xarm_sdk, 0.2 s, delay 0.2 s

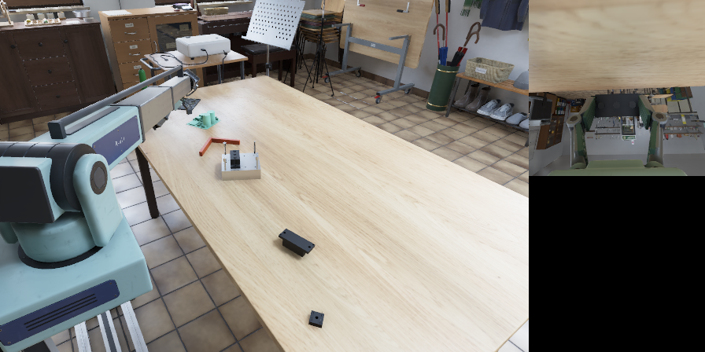R 455 813 817, -74 2 -67, -3 -100 0, 66. Base. Camera 94 -584 1428, 46 70 -55, 84 -55 1
arm.set_servo_cartesian([454.9, 813.3, 817.0, -179.7, 47.9, -1.3])
arm.set_gripper_position(580)
base.move(0.0, 0.0, 0.0)

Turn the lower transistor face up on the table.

arm.set_servo_cartesian([458.2, 795.3, 829.8, -179.8, 29.4, 4.7])
arm.set_gripper_position(493)
